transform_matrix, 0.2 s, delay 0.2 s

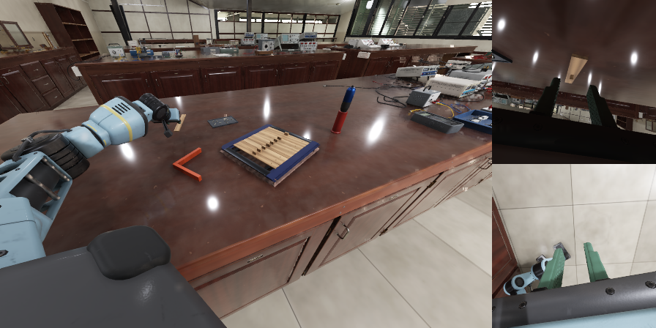R 300 -440 15, -1 0 -100, -34 -94 0, 31. L 602 785 58, 56 56 -61, -70 71 0, 42. Base. Head 38 39. Camera 232 53 390, 62 48 -62, 62 -79 0
right matrix: 0.939 -0.343 -0.005 0.300 -0.343 -0.939 0.002 -0.440 -0.006 0.000 -1.000 0.015; gripper: 0.031
left matrix: -0.435 -0.705 0.560 0.602 -0.429 0.709 0.559 0.785 -0.792 0.003 -0.611 0.058; gripper: 0.042
base: 0.000 0.000 0.000
head: 0.663 0.673

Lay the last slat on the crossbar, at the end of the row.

right matrix: 0.939 -0.343 -0.006 0.300 -0.343 -0.939 0.002 -0.440 -0.006 0.001 -1.000 0.015
left matrix: -0.431 -0.705 0.564 0.608 -0.434 0.709 0.555 0.791 -0.791 -0.006 -0.612 0.039
head: 0.661 0.673
